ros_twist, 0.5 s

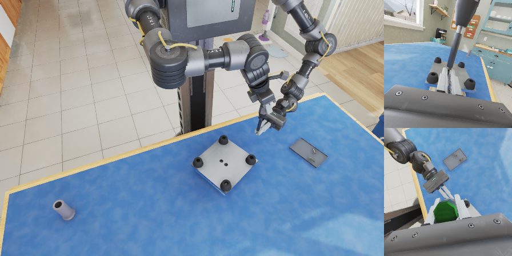R 450 103 305, 1 42 -91, 100 -3 0, 32. L 446 104 157, 42 -90 -7, -91 -42 0, 5. Base. Camera 981 -349 929, -63 18 -75, 31 95 -2

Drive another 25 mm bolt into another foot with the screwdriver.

right_twist: {linear: {x: -0.001, y: 0.000, z: 0.006}, angular: {x: 0.00, y: 0.00, z: 0.00}}
right_gripper: {position: 0.000}
left_twist: {linear: {x: 0.000, y: 0.000, z: 0.000}, angular: {x: 0.00, y: 0.00, z: 0.00}}
left_gripper: {position: 0.006}
cmd_vel: {linear: {x: 0.000, y: 0.000}, angular: {z: 0.000}}
